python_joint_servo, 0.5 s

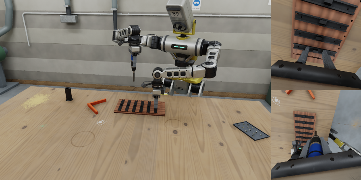R joints 104 42 -83 98 -77 104 106, 440 -178 260, 0 0 -100, -73 -68 0, 32. L joints 78 11 -91 79 -101 84 2, 462 -1 31, 1 0 -100, -92 -40 0, 44. Torso joints 340. Base. Camera 1491 454 623, -79 -46 -40, -51 86 1
right.servo_j([1.820, 0.727, -1.457, 1.710, -1.341, 1.820, 1.845])
right.gripper.move(0.032)
left.servo_j([1.359, 0.194, -1.590, 1.385, -1.766, 1.466, 0.038])
left.gripper.move(0.044)
torso.move(0.340)
base.move(0.000, 0.000, 0.000)

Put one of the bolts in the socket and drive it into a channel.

right.servo_j([1.786, 0.454, -1.446, 1.442, -1.403, 1.805, 1.336])
right.gripper.move(0.022)
left.servo_j([1.399, 0.386, -1.554, 1.562, -1.734, 1.513, 0.144])
left.gripper.move(0.090)
